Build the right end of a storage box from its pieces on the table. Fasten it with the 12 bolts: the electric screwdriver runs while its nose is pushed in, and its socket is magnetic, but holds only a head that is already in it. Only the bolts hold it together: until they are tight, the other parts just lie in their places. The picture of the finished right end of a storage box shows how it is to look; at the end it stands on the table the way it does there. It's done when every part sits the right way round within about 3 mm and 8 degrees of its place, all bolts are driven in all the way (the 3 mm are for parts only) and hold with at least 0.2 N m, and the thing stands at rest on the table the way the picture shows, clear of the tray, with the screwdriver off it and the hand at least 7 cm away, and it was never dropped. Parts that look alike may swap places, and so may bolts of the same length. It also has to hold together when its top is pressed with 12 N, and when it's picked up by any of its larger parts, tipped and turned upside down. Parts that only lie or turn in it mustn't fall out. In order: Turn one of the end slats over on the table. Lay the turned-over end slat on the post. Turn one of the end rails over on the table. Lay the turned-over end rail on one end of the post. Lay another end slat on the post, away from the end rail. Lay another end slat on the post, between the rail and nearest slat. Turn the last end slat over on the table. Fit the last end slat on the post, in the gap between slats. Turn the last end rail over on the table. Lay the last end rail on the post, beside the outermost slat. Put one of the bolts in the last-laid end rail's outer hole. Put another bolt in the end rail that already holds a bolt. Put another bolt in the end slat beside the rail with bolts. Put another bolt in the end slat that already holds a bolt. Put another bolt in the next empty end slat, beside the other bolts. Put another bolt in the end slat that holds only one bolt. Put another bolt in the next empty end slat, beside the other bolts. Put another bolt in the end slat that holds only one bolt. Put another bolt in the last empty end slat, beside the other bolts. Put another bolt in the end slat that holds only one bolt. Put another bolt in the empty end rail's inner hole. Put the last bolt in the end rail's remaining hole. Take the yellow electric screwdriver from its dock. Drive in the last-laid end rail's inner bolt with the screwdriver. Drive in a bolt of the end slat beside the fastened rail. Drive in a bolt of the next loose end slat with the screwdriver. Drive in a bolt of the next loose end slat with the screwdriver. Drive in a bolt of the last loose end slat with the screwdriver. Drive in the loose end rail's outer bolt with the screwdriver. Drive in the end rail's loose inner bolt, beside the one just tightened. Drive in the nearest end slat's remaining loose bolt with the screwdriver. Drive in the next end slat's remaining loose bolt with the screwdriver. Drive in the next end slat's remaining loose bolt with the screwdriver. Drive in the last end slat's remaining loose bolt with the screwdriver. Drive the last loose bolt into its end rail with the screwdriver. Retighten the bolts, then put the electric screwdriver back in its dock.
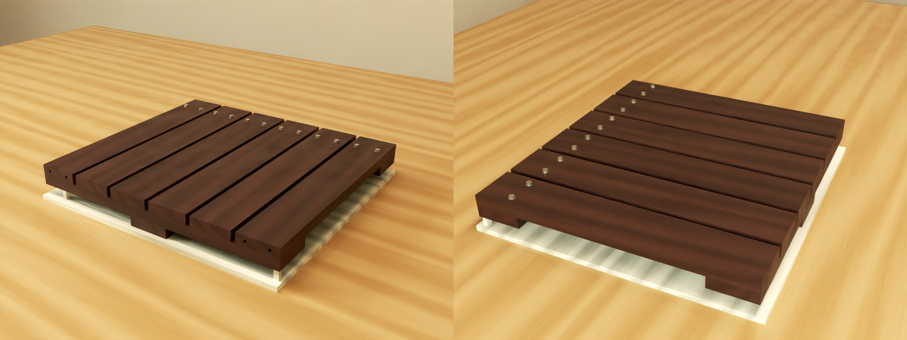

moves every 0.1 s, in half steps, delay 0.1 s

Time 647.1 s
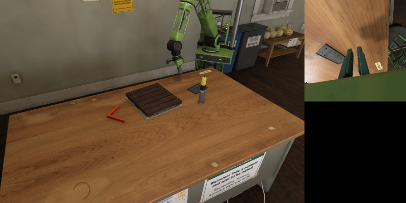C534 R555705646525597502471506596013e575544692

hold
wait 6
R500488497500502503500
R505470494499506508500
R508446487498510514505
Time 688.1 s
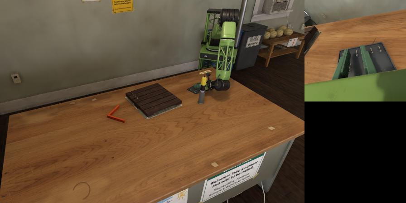C534 R581716622437539567573500568026e631592637

R496508505500502500493
R495508506500504500500
R493508505500504500497
R495508503
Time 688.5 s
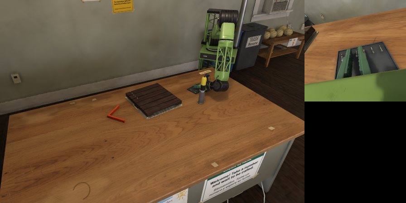C534 R580718623439539569575500566013e629593637

R498510501
R498510501
R500510500
R500508500
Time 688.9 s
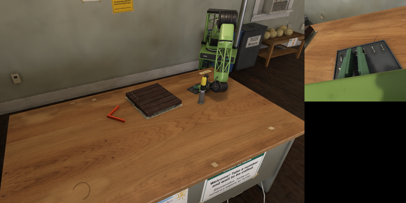C534 R579720623439539569575500566013e628595636

R502506499
R500506500
R500506500
R500500500
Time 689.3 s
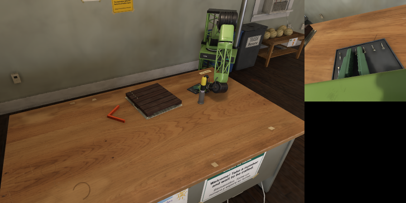C534 R579721623439539569575500566013e628596636

hold
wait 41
R500500500500502500487
R499502498
R497502500500500500500
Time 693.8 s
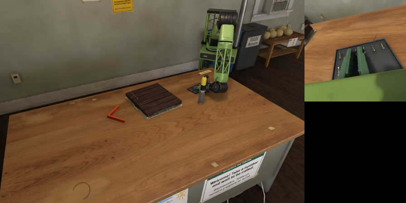C534 R579721623440539570576500566013e628596636

R500502500
hold
hold
R500492500
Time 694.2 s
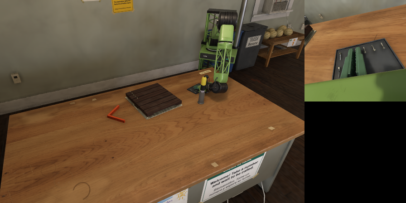C534 R579721623440539570576500565006e628596636

R502474499
R503446500
R502424503
R500410503
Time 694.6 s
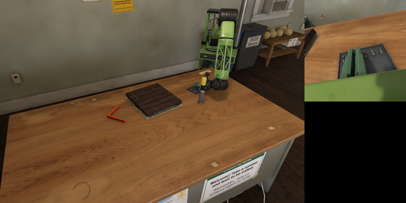C534 R580713623440539569575500566006e628591638

R500404503
R500404503
R501406502
R500406500
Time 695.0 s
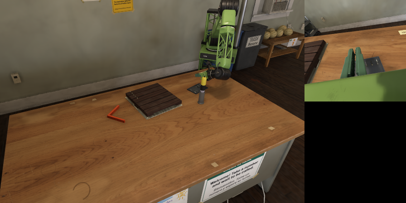C534 R579692624440540569575500566006e630576647

R500404497
R500402497
R500406500
R500410503
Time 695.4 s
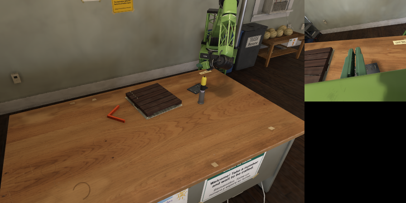C534 R580671623440540569576500566006e632564657

R498416501
R499432498
R499452498
R499472498
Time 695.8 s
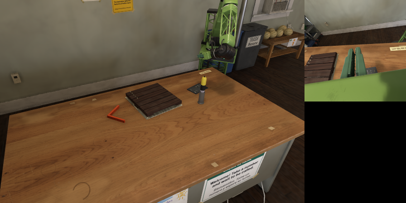C534 R579654623440540569576500565006e633554665

hold
hold
hold
hold
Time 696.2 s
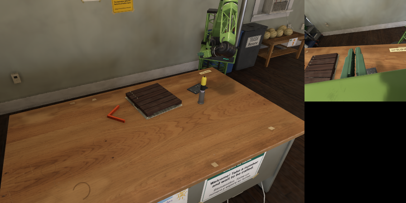C534 R579652623440539570576500565006e634553667

hold
B505495500
B515486500
B524479500
B524478501
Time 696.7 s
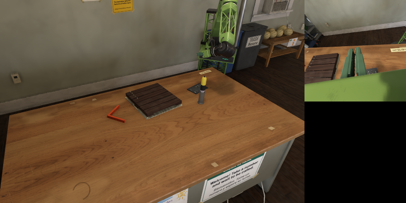C534 R576651622439539569575500566006e630553665

B515486501
hold
hold
hold
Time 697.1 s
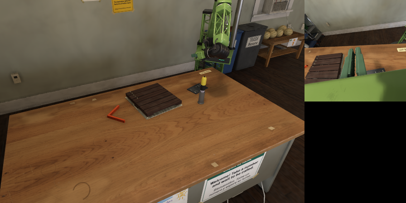C534 R568652617440539570576500565006e622553660

hold
hold
hold
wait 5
R492506496496504498500
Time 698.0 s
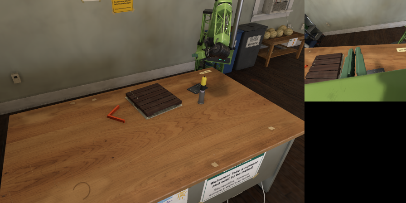C534 R568652617440539569575500566006e622553661

R478518489490514493500
R458530478484526487500
R441540468477534485500
R432546462471538484500
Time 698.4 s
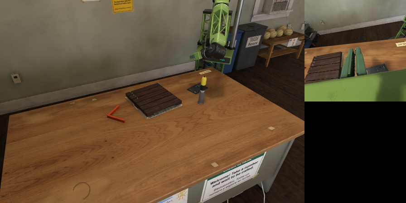C534 R563655615449547572582500557006e616556659

R427548456467542484500
R425550453464542487500
R424550451461542491500
R425548450461544493500
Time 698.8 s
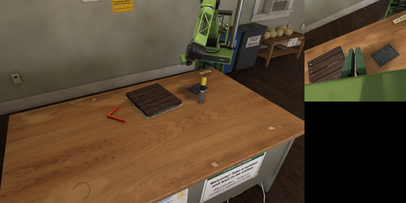C534 R548665606478568570596501529006e597566656

R423548447462544495500
R422550445463542499500
R419550445461542503500
R416546444460544506500
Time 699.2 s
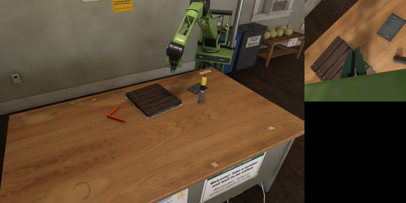C534 R531676594501586552600501496006e579576656

R414542444461544508500
R414540444462542512500
R413542446463542517500
R411542447464544518500
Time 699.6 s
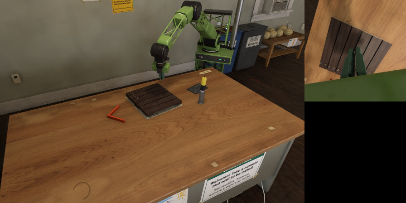C534 R513685582508597525593502464006e566583658

R407542445466544521500
R406542444468542525500
R406538444470542526500
R411538450474540526500
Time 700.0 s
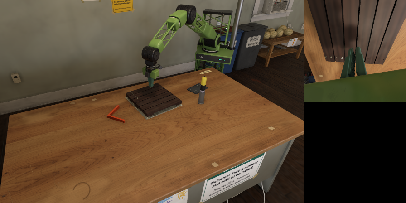C534 R493695570497600500576502435006e557590659

R421548458478536525500
R444550469485526520500
R472546485
R493532493496504505500
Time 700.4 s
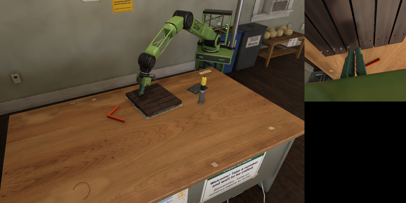C534 R476704562479597488557502418006e552599656

R499516498
hold
hold
hold
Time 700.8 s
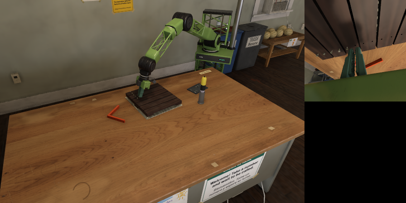C534 R475709561477596486555502417006e552601655

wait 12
R500504500
R501510502
R500512500
R500510500
R500508500
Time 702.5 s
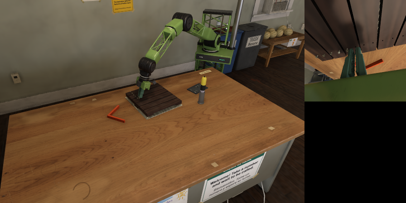C534 R475710561477596486555502417006e552602655

R500506500
R502504499
R502504499
R500504500
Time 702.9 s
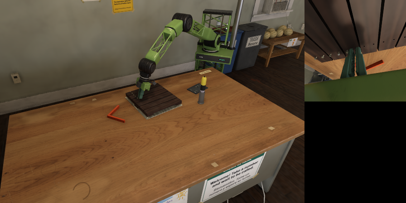C534 R475712561477596486555502417006e552602654

R499506498
R500506500
R500500500
hold
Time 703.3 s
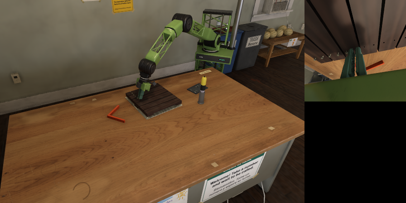C534 R475713561476596486555502417006e552603654

hold
hold
hold
hold
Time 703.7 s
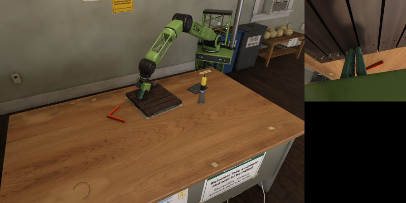C534 R475713561477596486555502417006e552603654

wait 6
R500498500
R500496500
hold
R501498502
R501500502
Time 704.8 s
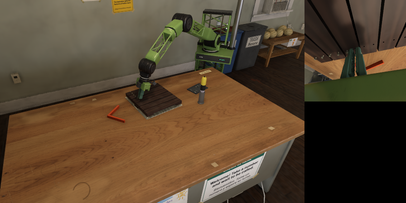C534 R475712561477596486555502417006e552603654

R500502500
hold
R502504499
R502504499
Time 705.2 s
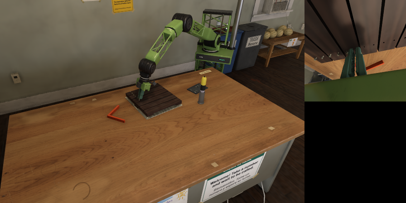C534 R475712561477596486555502417006e552603654

R500504500
hold
hold
hold
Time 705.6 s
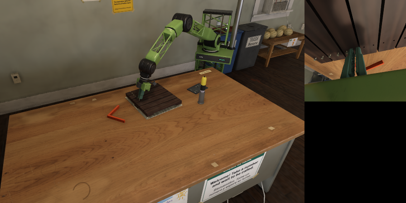C534 R475712561476596486555502417006e552603654

hold
hold
hold
hold
hold
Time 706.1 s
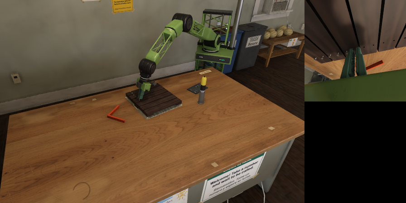C534 R475712561476596486555502417006e552603654

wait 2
R501500502
R501496502
R498496501
hold
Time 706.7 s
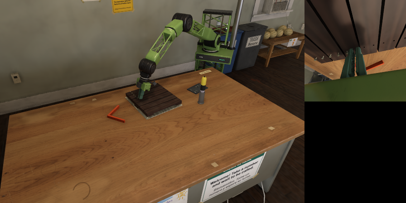C534 R475712561476596486555502417006e552602654

R498500501
R498500501
R498502501
R500506500
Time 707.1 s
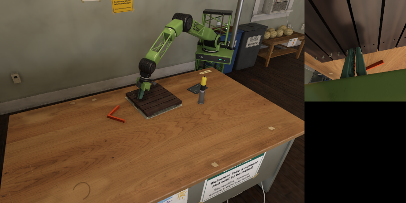C534 R475712561477596486555502417006e552602655

R501506502
hold
hold
R500504500
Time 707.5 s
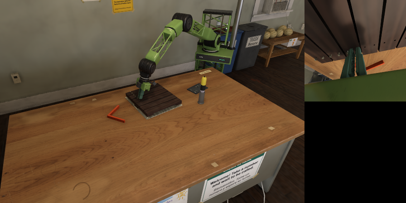C534 R475712561476596486555502417006e552602655

hold
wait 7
R500502500
R500498500
R502496499
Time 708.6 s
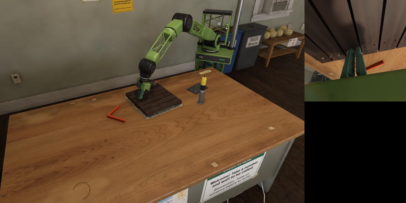C534 R475712561476596486555502417006e552602655

R500496497
R500500497
hold
R502502499
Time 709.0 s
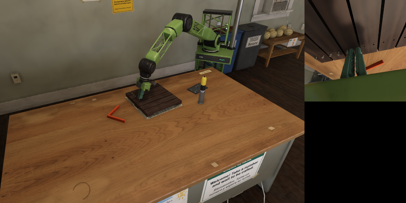C534 R475712561477596486555502417006e552603654

R502504499
R500506500
hold
hold
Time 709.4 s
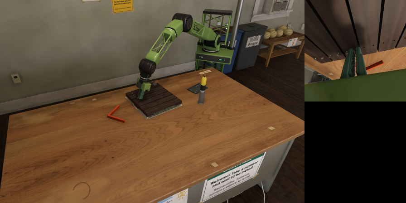C534 R475712561476596486555502417006e552603654

hold
hold
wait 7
R501502502
R501498502
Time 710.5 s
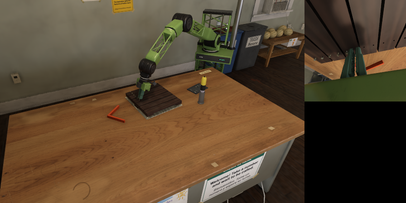C534 R475712561476596486555502417006e552603654

R500496500
R498496501
hold
R500502500
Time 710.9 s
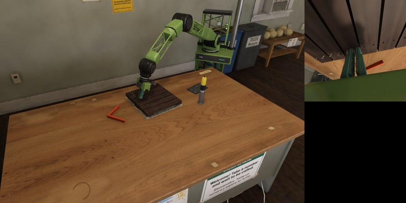C534 R475712561477596486555502417006e552602654

hold
R500504500
hold
R500504500
R499504498
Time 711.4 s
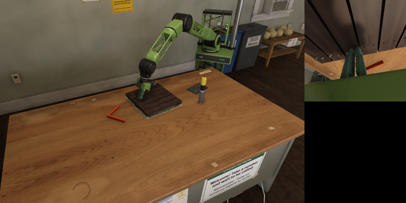C534 R475712561476596486555502417006e552603654

hold
R500504500
hold
hold
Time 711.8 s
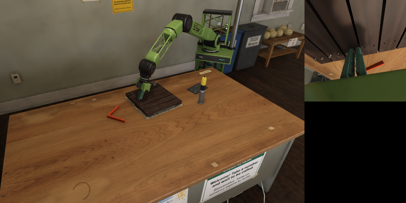C534 R475713561476596486555502417006e552603654

hold
hold
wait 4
R500502500
R498504501
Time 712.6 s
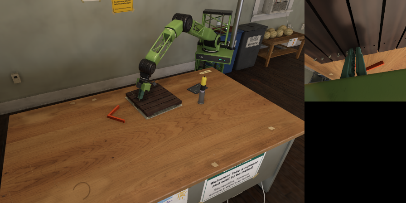C534 R475713561476596486555502417006e552603654

R498506501
R500506500
R500506500
R500506500
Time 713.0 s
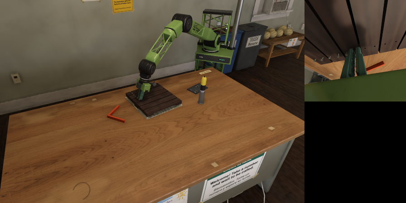C534 R475714561477596486555502417006e551603654

R500506500
hold
R500504500
R500506500
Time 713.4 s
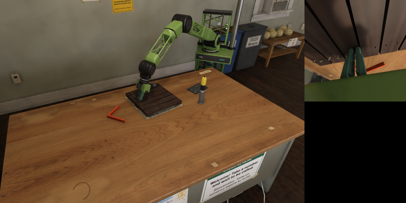C534 R475715561477596486555502417006e551604654

R500508500
R500506500
R500510500
R500500500
